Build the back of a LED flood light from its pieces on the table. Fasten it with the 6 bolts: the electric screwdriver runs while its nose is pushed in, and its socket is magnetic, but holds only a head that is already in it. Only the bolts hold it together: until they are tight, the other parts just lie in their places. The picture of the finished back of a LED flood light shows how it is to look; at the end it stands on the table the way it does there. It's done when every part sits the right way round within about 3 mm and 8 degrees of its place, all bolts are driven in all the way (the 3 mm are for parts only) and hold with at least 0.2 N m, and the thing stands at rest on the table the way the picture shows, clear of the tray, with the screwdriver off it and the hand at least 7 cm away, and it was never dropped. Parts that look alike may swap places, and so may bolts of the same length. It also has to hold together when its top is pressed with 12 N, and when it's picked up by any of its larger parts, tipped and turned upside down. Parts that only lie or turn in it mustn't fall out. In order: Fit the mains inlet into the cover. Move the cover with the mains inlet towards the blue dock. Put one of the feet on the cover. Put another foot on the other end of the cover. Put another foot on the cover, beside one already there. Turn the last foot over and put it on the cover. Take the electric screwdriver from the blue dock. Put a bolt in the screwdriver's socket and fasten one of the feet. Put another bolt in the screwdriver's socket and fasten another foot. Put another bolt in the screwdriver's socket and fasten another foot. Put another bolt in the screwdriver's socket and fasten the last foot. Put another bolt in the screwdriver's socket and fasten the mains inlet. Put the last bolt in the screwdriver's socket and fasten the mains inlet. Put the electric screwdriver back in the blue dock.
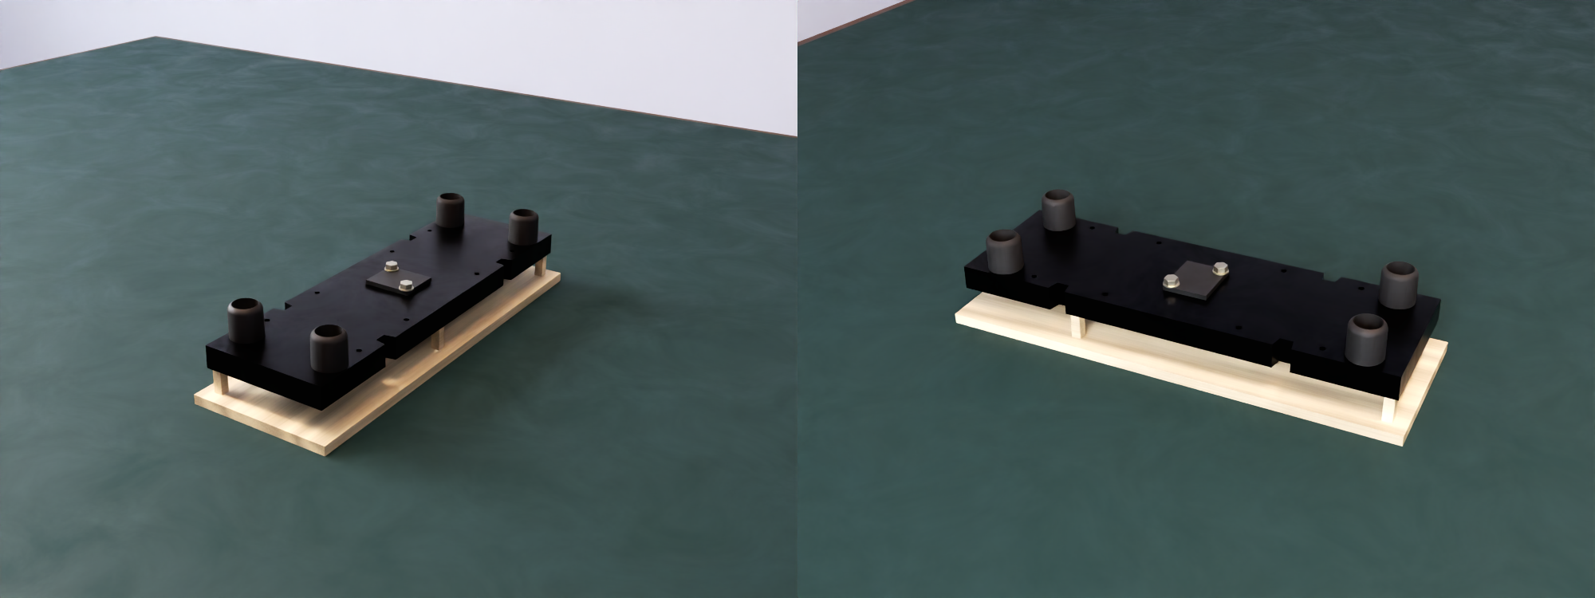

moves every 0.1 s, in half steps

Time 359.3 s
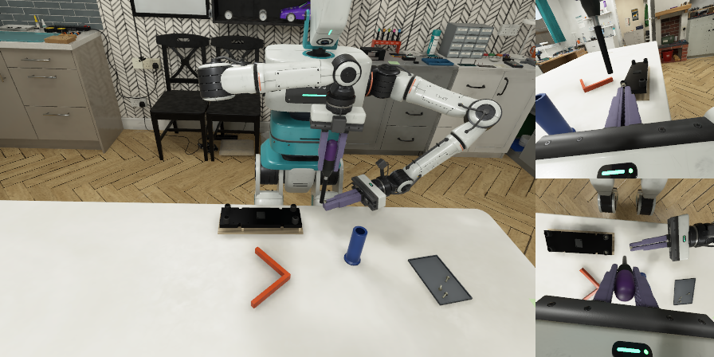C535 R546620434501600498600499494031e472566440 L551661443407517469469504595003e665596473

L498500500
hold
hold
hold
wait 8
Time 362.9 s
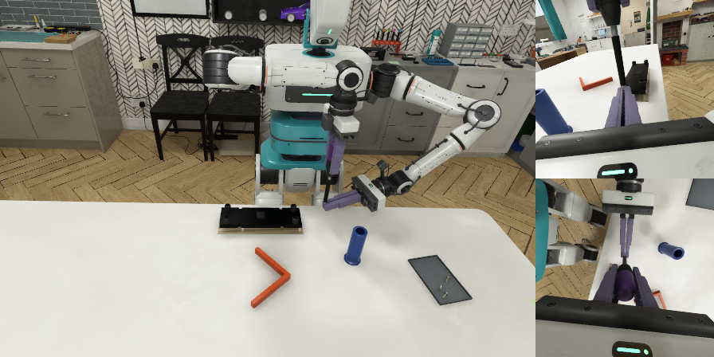C535 R549624441500600498520498402031e474559442 L551662443407517468468501595003e665596473

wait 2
R500502500500494502500
R500502500500488502500
R500502500500480500500
R498502500500474500500
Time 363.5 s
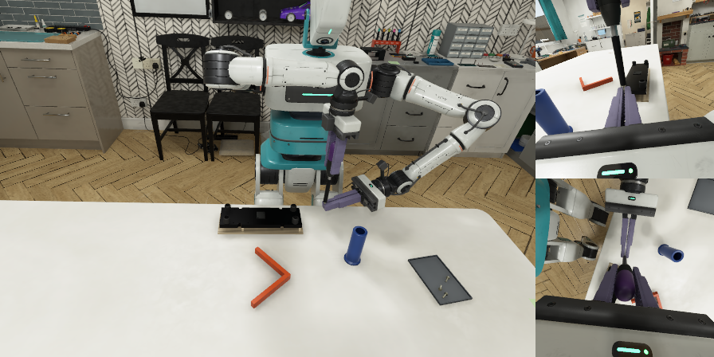C535 R549624441499600498525498403031e475559441 L551662443407517468468501595003e665596473

R498502500500466500500
R500502502500458500500
R500502502500452500500
R500502502500452500500
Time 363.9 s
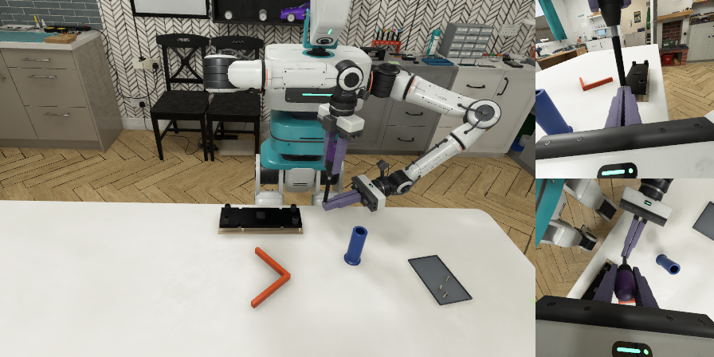C535 R549624441500600498553498415031e474561441 L551661443407517468468501595003e665596473

R500500500500470500500
R500498500500498500500
R500498500500510500500
R500498500500508500500
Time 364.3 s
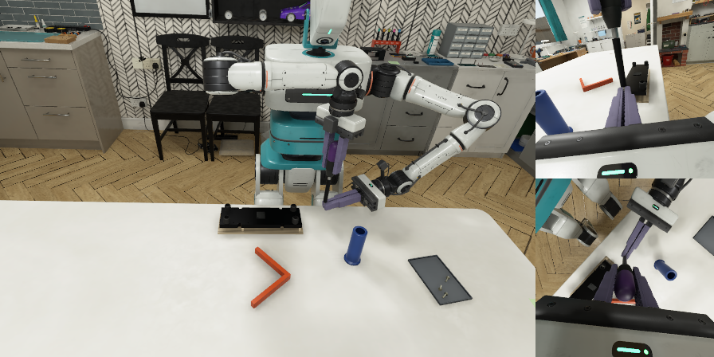C535 R549625441500600498561498420031e474562440 L551661443407516468468501595002e665596473

hold
hold
hold
hold
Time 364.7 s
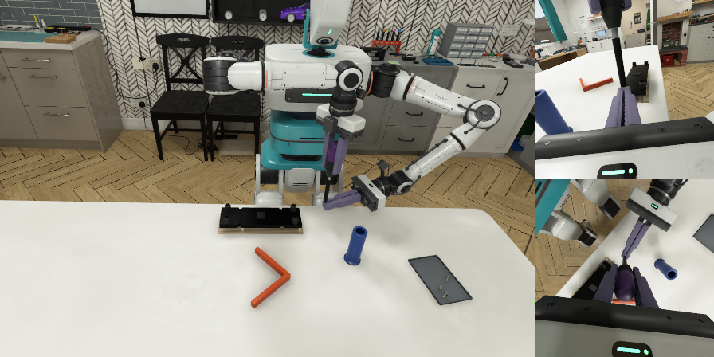C535 R549625441500600498559498420031e474562440 L551661443407516468468501595003e665596473

R500500500500508502500
R500502500500516502500
R500500500500522500500
R500500500500528500500
